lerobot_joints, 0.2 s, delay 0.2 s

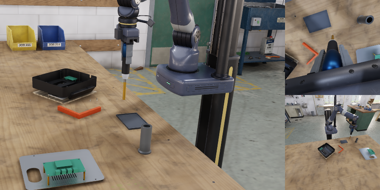R joints -37 42 58 1 81 35, 493 329 290, -2 1 -100, -2 100 1, 35. Torso joints 515. Base. Camera 1029 1664 664, -39 -86 -33, -92 39 8
{"j1.pos": -36.7, "j2.pos": 41.8, "j3.pos": 58.1, "j4.pos": 1.1, "j5.pos": 81.0, "j6.pos": 35.3, "grip.pos": 31, "t1.pos": 515.3, "forward.pos": 0.0, "left.pos": 0.0, "turn_left.pos": 0.0}

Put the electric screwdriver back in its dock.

{"j1.pos": -44.2, "j2.pos": 51.4, "j3.pos": 40.1, "j4.pos": 1.3, "j5.pos": 89.1, "j6.pos": 44.1, "grip.pos": 0, "t1.pos": 515.3, "forward.pos": 0.0, "left.pos": 0.0, "turn_left.pos": 0.0}
